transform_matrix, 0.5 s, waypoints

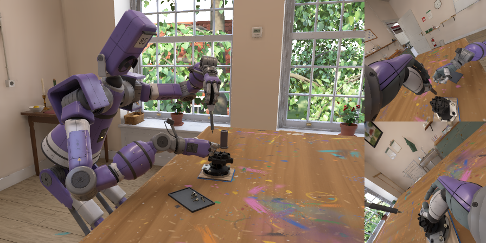R 546 -1 910, 26 94 -23, 96 -28 -6, 0, tips 18 36 106, 19 58 108, 6 42 72, -10 40 65. L 507 95 1060, 4 -31 -95, -48 83 -29, 16, tips 18 -32 124, 24 -60 124, -2 -65 124, -10 -44 56. Base. Camera 816 -1069 1256, -34 91 -22, 94 34 -1
right matrix: 0.117 0.960 0.256 0.546 0.205 -0.275 0.939 -0.001 0.972 -0.057 -0.228 0.910; gripper: 0.000; thumb: 0.018 0.036 0.106; index: 0.019 0.058 0.108; middle: 0.006 0.042 0.072; ring: -0.010 0.040 0.065
left matrix: -0.878 -0.477 0.044 0.507 -0.466 0.830 -0.308 0.095 0.110 -0.290 -0.951 1.060; gripper: 0.016; thumb: 0.018 -0.032 0.124; index: 0.024 -0.060 0.124; middle: -0.002 -0.065 0.124; ring: -0.010 -0.044 0.056
base: 0.000 0.000 0.000

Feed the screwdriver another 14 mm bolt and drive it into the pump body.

right matrix: 0.351 0.910 0.221 0.539 0.446 -0.370 0.815 -0.053 0.823 -0.187 -0.536 0.912; index: 0.019 0.057 0.107; middle: 0.006 0.043 0.074
left matrix: -0.877 -0.452 0.164 0.471 -0.481 0.817 -0.319 0.118 0.010 -0.358 -0.933 0.980; gripper: 0.001; thumb: 0.011 -0.056 0.114; index: 0.024 -0.059 0.124; middle: 0.005 -0.044 0.112; ring: -0.010 -0.043 0.056
